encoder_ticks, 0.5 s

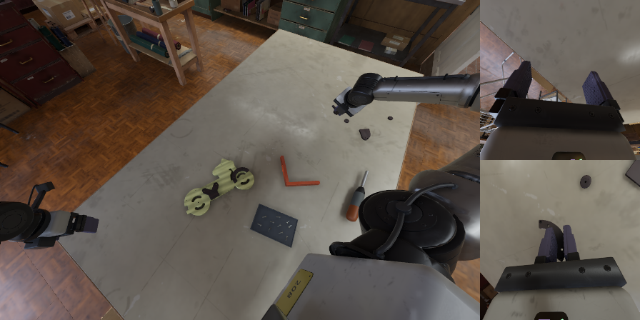R joints 50 113 -80 108 66 -50 -72, 265 -720 106, 17 -40 -90, -97 6 -22, 15. L joints 82 45 -87 92 84 -87 13, 569 259 118, 0 1 -100, -56 -83 -1, 90. Torso joints 248. Base. Head -45 62. Camera 205 -45 618, 33 -33 -88, -71 -71 0
2614,3328,1139,3272,2803,1474,1232,15,2985,2557,1055,3095,3006,1054,2198,90,248,0,0,2048,1536,2754

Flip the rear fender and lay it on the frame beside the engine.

2649,3302,1204,3423,2882,1364,1387,6,2984,2557,1055,3095,3006,1054,2197,90,249,0,0,2048,1538,2754
